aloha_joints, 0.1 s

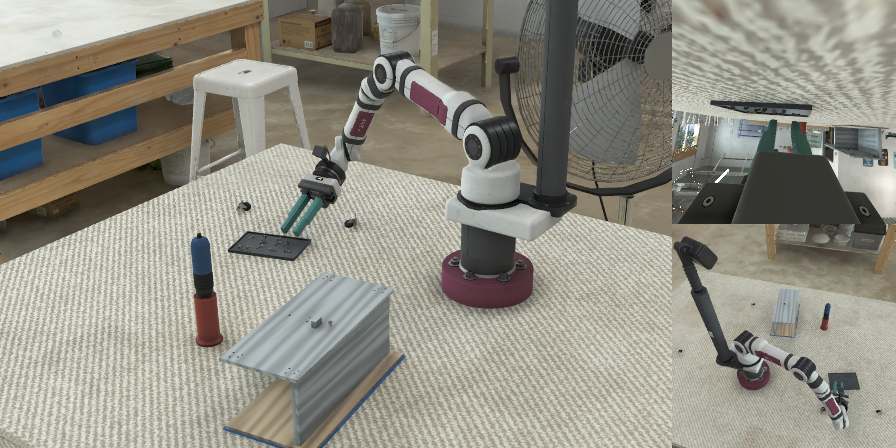R joints 110 72 74 27 97 2, 55 -431 33, 89 7 -44, -8 100 0, 20. Camera 1475 824 887, -71 -57 -41, -61 79 -3
[1.917, 1.252, 1.293, 0.464, 1.695, 0.031, 0.25]

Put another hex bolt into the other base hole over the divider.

[1.920, 1.242, 1.353, 0.538, 1.630, 0.030, 0.18]
